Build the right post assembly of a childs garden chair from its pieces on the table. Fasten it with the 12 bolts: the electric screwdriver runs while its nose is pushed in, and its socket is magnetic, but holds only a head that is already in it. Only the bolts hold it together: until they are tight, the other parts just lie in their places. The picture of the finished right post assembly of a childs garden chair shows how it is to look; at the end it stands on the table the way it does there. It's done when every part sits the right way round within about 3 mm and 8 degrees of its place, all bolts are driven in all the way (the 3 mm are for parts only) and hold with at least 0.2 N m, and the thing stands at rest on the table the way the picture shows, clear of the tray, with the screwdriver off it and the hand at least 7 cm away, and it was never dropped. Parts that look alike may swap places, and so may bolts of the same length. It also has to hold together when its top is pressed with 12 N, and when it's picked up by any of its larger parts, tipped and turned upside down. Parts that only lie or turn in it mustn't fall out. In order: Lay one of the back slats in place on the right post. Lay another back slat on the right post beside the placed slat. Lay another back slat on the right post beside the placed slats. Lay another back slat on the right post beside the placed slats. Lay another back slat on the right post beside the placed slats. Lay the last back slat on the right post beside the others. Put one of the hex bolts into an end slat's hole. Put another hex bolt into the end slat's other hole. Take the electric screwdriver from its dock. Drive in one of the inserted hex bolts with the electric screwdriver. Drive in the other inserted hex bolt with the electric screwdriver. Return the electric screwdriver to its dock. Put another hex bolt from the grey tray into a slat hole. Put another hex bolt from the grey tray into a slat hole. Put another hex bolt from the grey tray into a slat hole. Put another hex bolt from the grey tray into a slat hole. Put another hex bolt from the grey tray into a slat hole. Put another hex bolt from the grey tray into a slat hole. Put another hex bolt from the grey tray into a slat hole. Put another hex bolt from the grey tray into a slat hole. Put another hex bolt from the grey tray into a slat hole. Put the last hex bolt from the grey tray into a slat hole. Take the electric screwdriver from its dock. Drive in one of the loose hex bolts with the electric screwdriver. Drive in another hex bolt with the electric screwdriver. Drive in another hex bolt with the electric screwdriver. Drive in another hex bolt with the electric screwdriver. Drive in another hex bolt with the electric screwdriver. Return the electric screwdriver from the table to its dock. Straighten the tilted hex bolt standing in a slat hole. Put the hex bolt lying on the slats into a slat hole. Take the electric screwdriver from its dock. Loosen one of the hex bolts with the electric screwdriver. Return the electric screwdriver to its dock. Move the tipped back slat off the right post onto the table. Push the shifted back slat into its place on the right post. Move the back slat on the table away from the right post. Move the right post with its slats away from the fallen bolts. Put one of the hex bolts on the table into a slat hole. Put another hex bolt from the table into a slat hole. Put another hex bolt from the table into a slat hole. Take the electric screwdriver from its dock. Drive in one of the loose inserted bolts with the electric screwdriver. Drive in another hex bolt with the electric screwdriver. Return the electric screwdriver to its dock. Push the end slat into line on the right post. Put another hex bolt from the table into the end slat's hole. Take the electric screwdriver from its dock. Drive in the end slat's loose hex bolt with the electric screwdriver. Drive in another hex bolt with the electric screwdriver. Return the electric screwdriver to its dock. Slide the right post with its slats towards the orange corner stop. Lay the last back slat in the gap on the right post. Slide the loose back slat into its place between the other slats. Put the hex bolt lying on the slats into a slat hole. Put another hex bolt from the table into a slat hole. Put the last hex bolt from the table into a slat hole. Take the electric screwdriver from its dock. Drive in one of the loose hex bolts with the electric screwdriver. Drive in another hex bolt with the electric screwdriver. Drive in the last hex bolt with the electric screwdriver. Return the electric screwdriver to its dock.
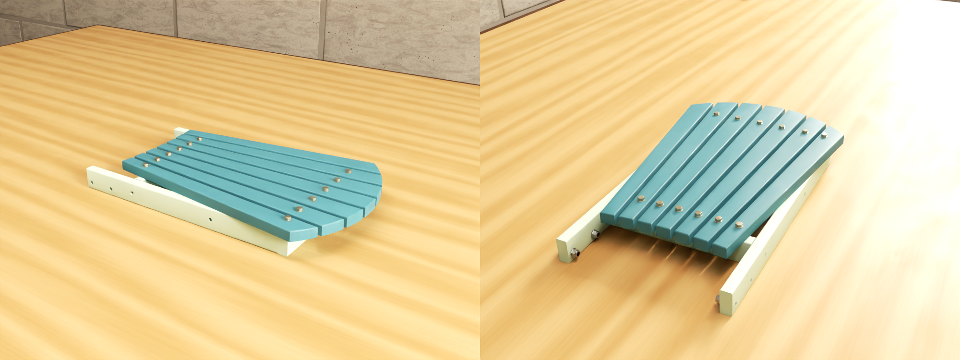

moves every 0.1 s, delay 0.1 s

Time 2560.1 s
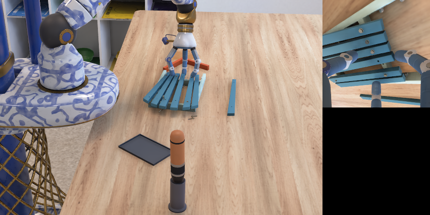C529 R521714705495593463591520535070t500457647i537522647m463521647e480607680

R500485501
R500483498t500499500i501501500m498501500e498490492
R498484492502503499500t500493500i506503500m494504500
R497487484505508497500t500499500i501501500m499501500
R495487476507512495500t500495500i504503500m495502500
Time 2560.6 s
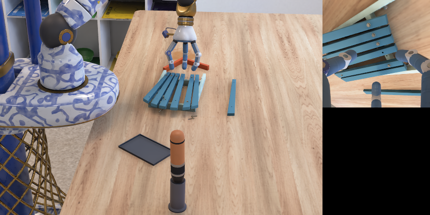C529 R521706702495594466593516531078t500453647i541523647m460524647e478599675

R494485470509515493500t500499500i501501500m498501500
R494483467511517493500t500493500i506504500m493504500
R494482466511518494500t500489500i510506500m490506500
R495484468511518496500t500484500i514508500m486508500
R495485470510516497500t500483500i516509500m485509500
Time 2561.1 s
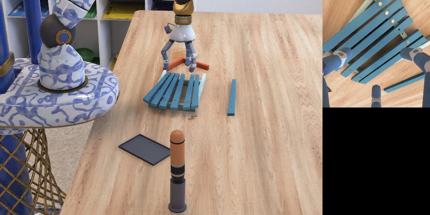C529 R519698686498599486600503504101t500441647i550529647m449529647e471582658

R496487473508514498500t500484500i516509500m485509500
R496489477507512498500t500485500i516509499m485509499
R496491482506510499500
R497492485505508499500t500493500m495503500
R498494490503505499500t500496499
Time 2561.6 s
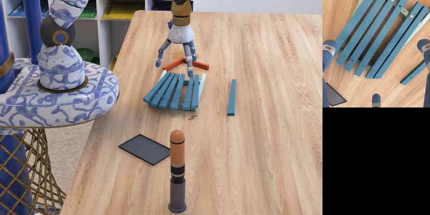C529 R517693675500600499599500483142t500420647i571541646m429541646e464575647

hold
hold
R501501500500500501500
hold
R500500500
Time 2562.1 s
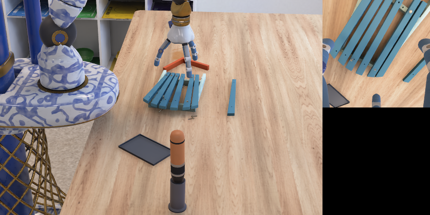C529 R517692674499600500598501482142t500418646i571542646m429541647e464575646

hold
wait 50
R498504501501500502500
R495512504501499505500
R493520506502499509500
R492525508502498511500
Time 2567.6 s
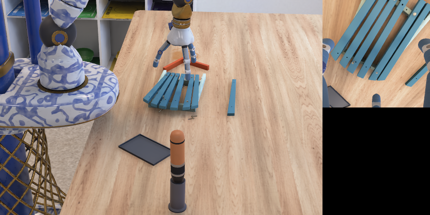C529 R515696675494600501598506482142t500418646i571542646m429541647e466576647

R492525507503498510500
R492524506503498509500
R495522504502499506500
R497520502
R499516501
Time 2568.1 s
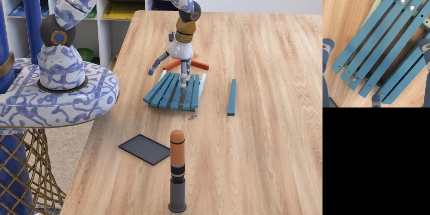C529 R511709678479598503597522485142t500418646i571541646m429541647e479586648

R500513500
R500508500500500500500
R500503500
hold
hold
hold
